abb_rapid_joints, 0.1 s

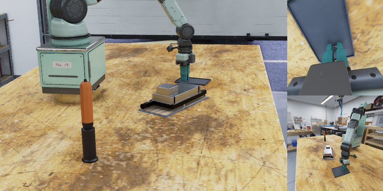R joints -47 66 -13 86 23 32 41, 424 301 15, 0 0 -100, -34 -94 0, 11. Camera 637 -1728 570, -19 94 -30, 98 19 -2
MoveAbsJ [-46.8,65.8,-13.3,85.6,23.4,31.6,40.6], vmax, fine, tool0;
g_MoveTo 10.9;

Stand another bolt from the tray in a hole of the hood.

MoveAbsJ [-46.9,65.5,-13.4,85.8,23.3,31.8,40.7], vmax, fine, tool0;
g_MoveTo 8.3;
